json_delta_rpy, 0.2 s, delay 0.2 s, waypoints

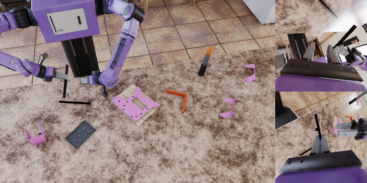R 390 -85 945, -9 72 -69, 46 65 61, 6. L 433 33 931, -56 -58 -59, 32 -81 49, 42. Base. Camera 1258 108 1932, -55 15 -82, 26 97 0

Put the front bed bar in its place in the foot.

{"right": {"position": {"x": -0.1, "y": 0.2, "z": 0.2}, "grip": 0.00}, "left": {"position": {"x": 29.4, "y": -72.3, "z": 35.9}, "rotation": {"roll": -9.7, "pitch": -15.4, "yaw": -4.2}}}
